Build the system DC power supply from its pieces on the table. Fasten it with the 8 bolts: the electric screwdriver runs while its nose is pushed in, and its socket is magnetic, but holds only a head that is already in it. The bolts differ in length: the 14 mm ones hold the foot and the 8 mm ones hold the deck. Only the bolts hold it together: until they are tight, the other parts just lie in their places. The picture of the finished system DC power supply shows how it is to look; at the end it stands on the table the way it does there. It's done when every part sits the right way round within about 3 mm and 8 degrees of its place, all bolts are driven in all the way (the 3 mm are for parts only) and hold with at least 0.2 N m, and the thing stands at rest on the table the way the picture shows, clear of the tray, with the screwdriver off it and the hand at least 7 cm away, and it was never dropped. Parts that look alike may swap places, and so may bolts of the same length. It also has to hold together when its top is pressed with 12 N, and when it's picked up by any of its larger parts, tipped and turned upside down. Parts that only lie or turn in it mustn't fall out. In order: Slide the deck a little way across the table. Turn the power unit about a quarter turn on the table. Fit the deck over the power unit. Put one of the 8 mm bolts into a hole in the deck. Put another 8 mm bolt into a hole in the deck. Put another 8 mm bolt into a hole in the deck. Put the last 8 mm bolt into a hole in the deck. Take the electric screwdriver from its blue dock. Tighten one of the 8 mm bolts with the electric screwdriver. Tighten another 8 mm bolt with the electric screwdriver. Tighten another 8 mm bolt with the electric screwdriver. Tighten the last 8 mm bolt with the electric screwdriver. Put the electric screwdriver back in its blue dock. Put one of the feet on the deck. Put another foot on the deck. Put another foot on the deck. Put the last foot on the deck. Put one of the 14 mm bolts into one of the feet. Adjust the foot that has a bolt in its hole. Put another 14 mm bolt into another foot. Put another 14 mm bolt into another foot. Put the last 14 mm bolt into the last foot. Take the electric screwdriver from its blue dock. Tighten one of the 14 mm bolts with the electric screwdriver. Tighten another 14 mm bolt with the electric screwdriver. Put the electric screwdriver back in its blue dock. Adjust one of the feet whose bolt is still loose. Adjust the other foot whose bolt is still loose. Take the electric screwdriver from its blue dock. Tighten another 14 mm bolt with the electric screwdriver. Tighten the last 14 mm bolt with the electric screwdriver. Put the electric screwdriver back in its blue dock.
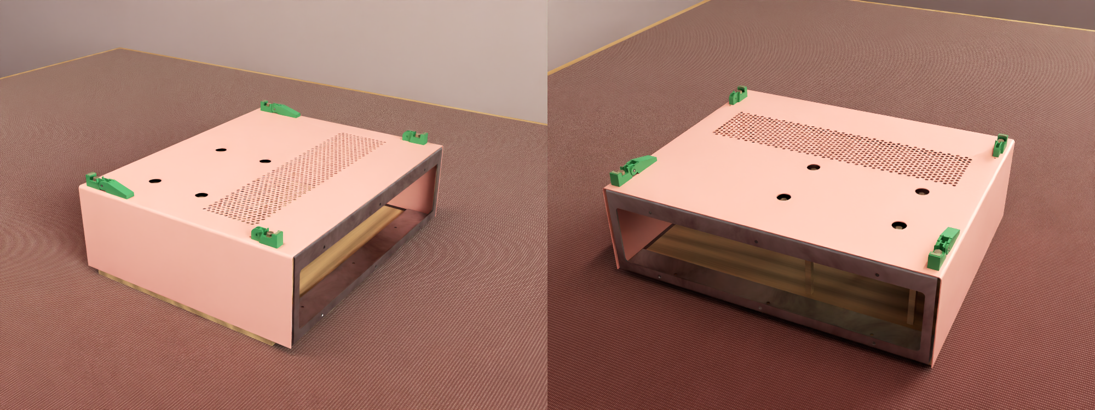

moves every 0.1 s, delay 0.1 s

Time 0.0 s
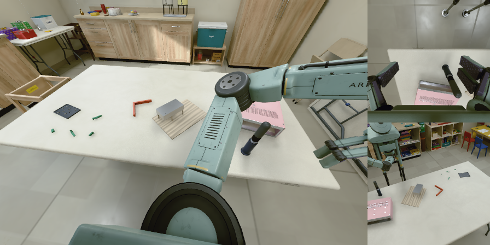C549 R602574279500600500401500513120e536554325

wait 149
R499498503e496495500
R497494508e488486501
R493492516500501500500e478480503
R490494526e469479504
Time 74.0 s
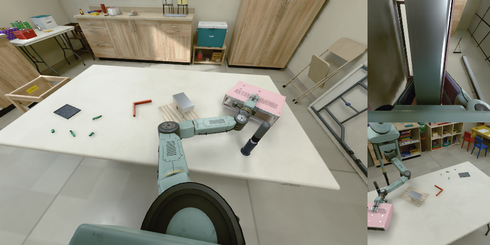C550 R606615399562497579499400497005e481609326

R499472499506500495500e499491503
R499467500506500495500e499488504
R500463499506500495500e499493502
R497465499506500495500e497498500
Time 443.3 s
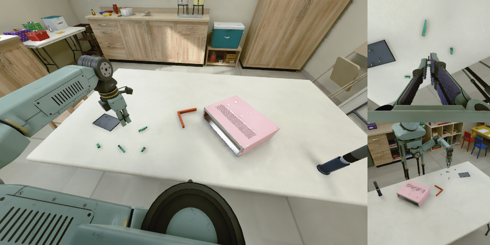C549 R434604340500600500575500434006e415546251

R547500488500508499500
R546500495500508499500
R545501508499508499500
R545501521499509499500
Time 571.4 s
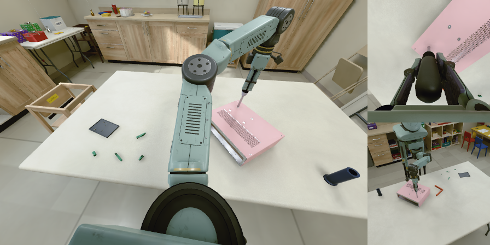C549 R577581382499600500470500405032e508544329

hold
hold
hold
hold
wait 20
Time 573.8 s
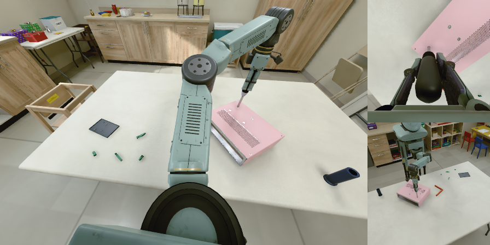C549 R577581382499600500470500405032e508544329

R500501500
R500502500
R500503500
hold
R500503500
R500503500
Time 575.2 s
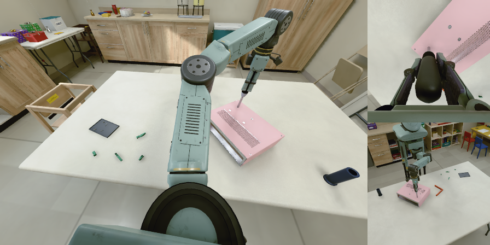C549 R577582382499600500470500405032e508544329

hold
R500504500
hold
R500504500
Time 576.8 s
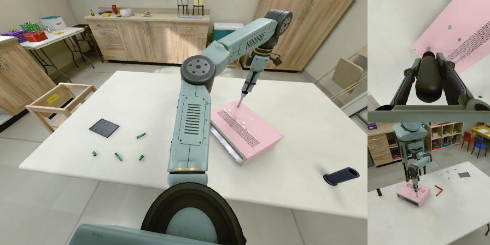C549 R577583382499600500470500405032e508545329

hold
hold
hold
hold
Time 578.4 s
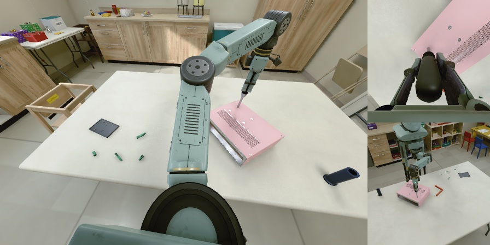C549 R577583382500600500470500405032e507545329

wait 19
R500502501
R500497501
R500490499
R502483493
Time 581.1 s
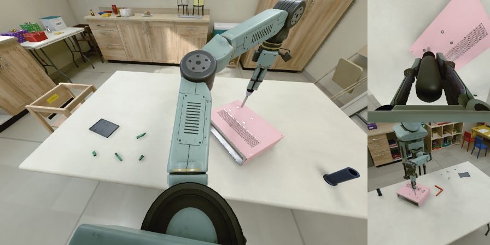C549 R581576372499600500470500405032e506540328

R511502469
R507506481
R504508490
hold
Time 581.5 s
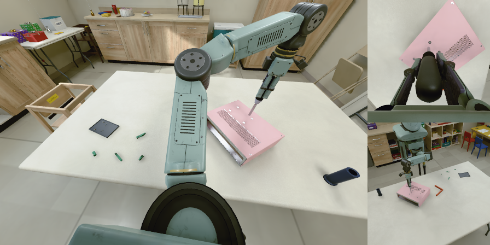C549 R585578361500600499470499405032e504540328

hold
hold
hold
hold
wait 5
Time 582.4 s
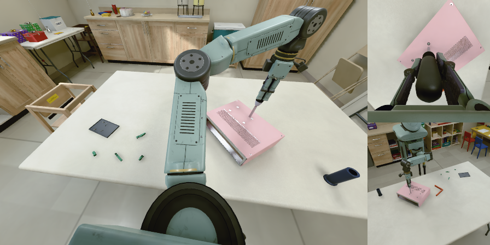C549 R585579360500600499470499405032e504541328

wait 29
R500499499
R504499498
R507499498
R508500498
R507502498
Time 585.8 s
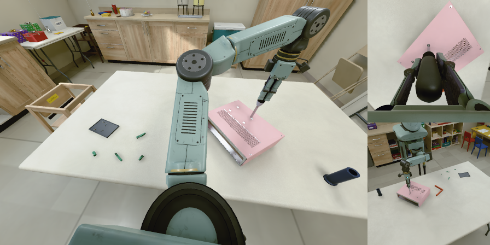C549 R587579360500600499470499405032e506541328

R505503498
R502503499
hold
hold
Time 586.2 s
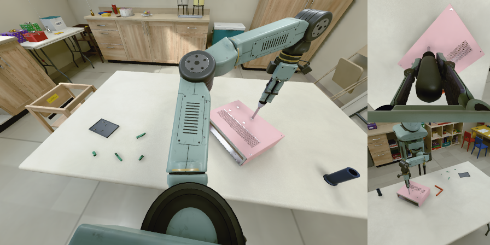C549 R589581359500600499470499405032e507541328

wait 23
R500500500
R500501500
R499502500
hold
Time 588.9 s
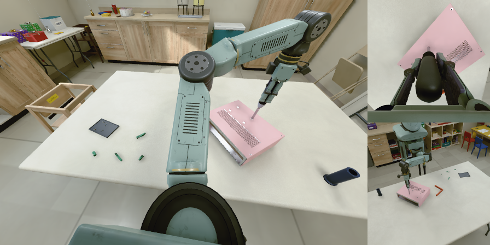C549 R589581359500600499470499405032e507542328

R500500500
hold
hold
hold
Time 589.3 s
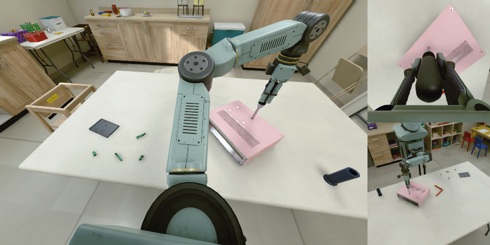C549 R589582359500600499470499405032e507542328

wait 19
R500500500
R500502500
R500504500
R500505500
hold
R500504500
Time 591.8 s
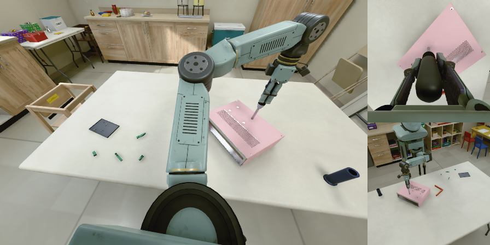C549 R589582359500600499470499405032e506542328

hold
hold
R500504500
hold
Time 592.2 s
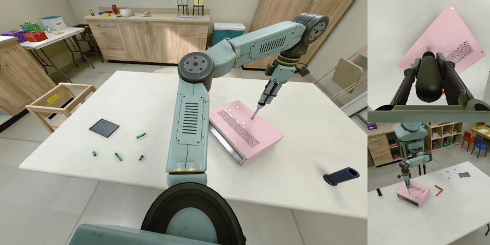C549 R589582359500600499470499405032e506542328

hold
R500504500
hold
R500504500
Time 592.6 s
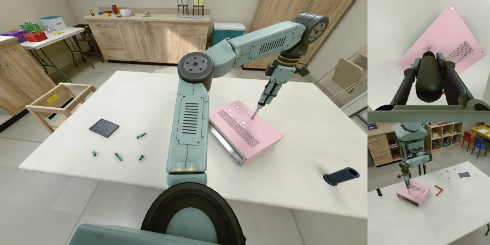C549 R589583359501600499470500405032e506542329

hold
R500505500
hold
hold
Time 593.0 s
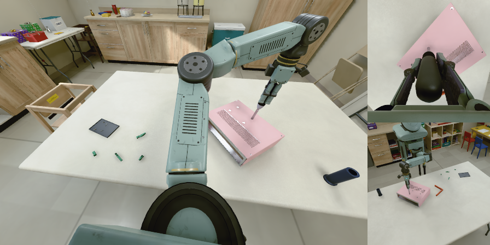C549 R589583359501600499470500405032e506543329

hold
hold
hold
hold
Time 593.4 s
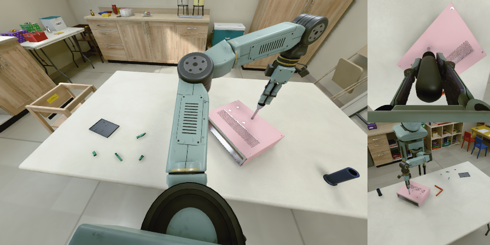C549 R589583359500600499470500405032e506543329

hold
hold
R500505500
hold
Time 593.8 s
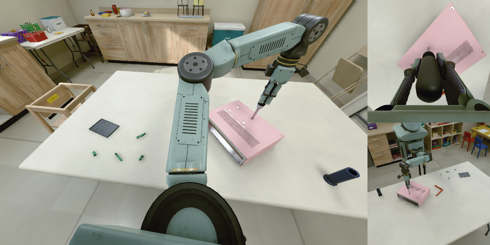C549 R589583359500600499470499405032e506543329

hold
hold
hold
hold
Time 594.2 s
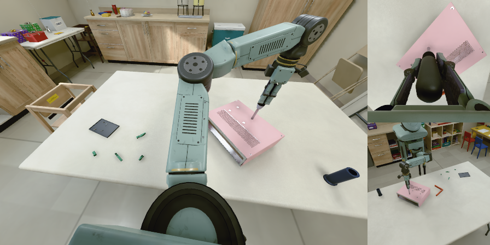C549 R589583359500600499470499405032e506543329

hold
hold
hold
R501505500
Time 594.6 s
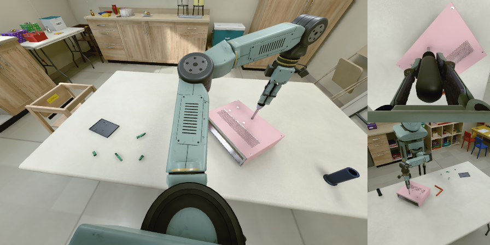C549 R589583359500600499471499404032e506543329

hold
hold
hold
hold
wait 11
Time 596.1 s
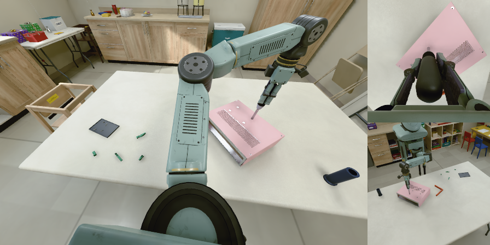C549 R589583359500600499470499405032e506543329

hold
hold
hold
hold
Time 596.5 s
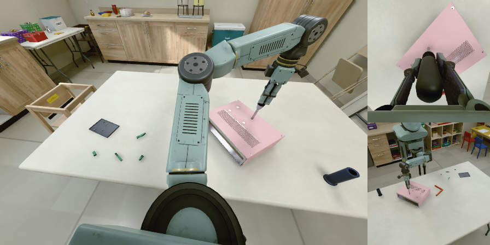C549 R589583359500600499470499405032e506543329

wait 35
R500503500
R500498501
R501493500
R504486498
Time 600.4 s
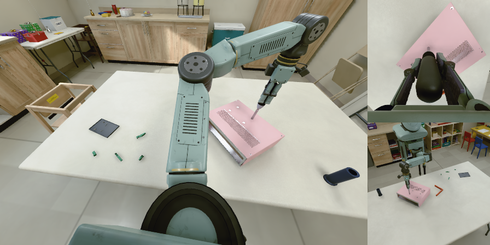C549 R589582359500600499470499405032e507542328

R508478492501499500500
R517477481501498499500
R525486474500497499500
R531494469500496500500
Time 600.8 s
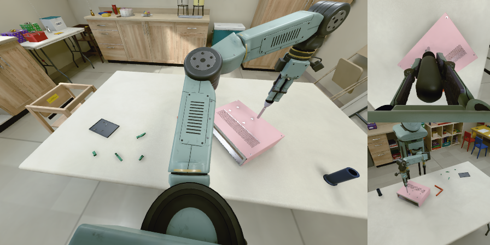C549 R596575352500600499472499404032e513538326

R534497465500496500500
R536498463500496500500
R535499464500496500500
R535500464500496499500
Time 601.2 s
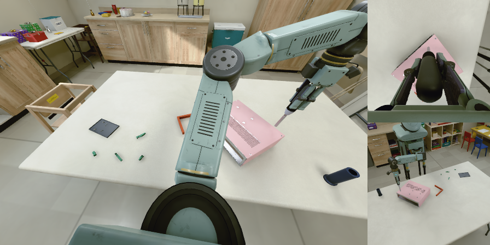C549 R611574337499600499479499402032e525537322

R534499464500496499500
R533498465499496500500
R534498465499496500500
R533499466500496499500
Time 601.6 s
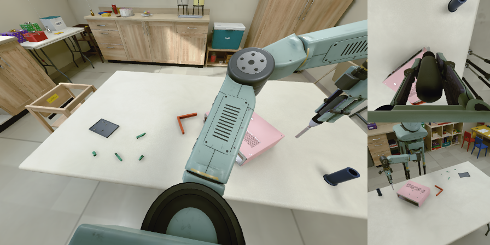C549 R626574321499600498485498401032e540536316

R533498466501496499500
R534498466501496499500
R534499466500497499500
R533500466500497500500
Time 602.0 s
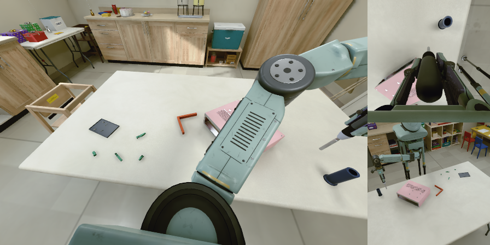C549 R642574306500600499491499400032e554537306

R533501466500496500500
R530502469500496499500
R525504475500497499500
R516505483
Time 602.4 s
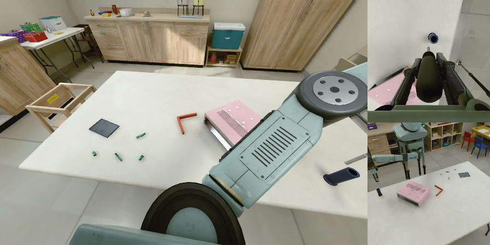C549 R655576293500600499496499400032e568540293

R510506490500499500500
R505504496
R501501498
hold
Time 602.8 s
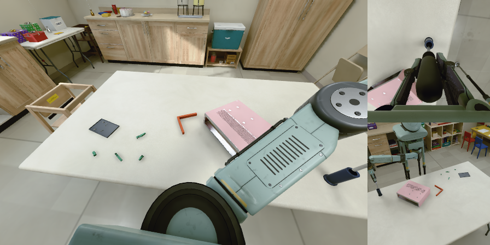C549 R657578290500600499497499400032e570541290

hold
hold
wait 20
R501501499
R504505498
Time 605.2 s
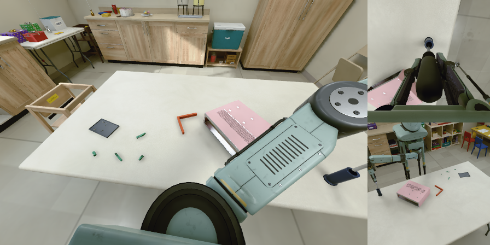C549 R658578290500600499497499400032e571541290

R506512497
R505519497
R503524498
R500527500
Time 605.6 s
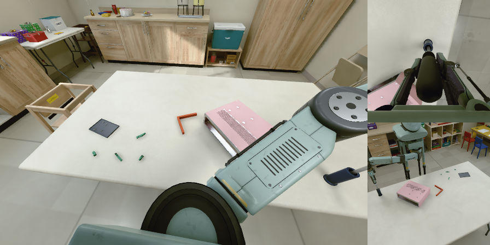C549 R660586288500600499497499400032e572545291

R500527500
R500526500500500499500
R499523500
R499516500
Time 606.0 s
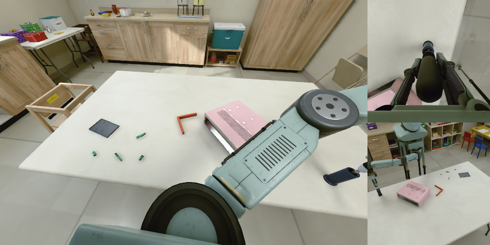C549 R659598289501600499497499400032e570549296

R500510499
R501508499
R501507500
R500506501
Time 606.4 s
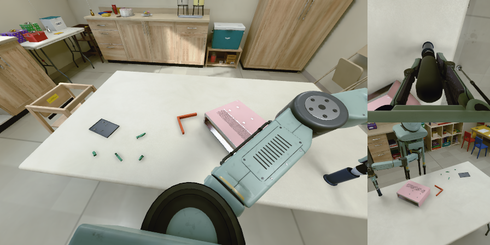C549 R660603288501600499497499400032e570551297

R500505501
hold
hold
hold
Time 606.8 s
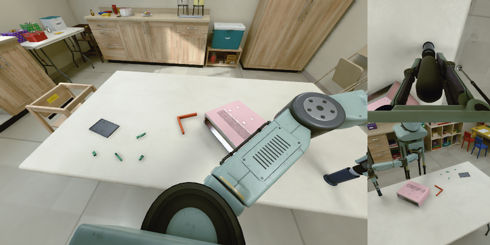C549 R660604289500600499497499400032e570552297

hold
hold
R501500499500500500516
hold
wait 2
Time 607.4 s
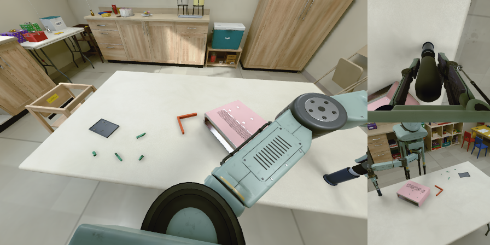C549 R660604288500600499497499400048e570552297

hold
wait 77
R500499500
R500493500
R500485500500500500503
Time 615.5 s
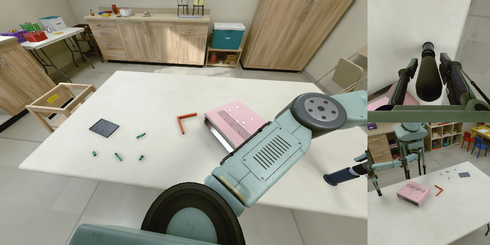C549 R660603289500600499497499400048e570552297

R499475500
R499467500500500500506
R500460499
R498458499
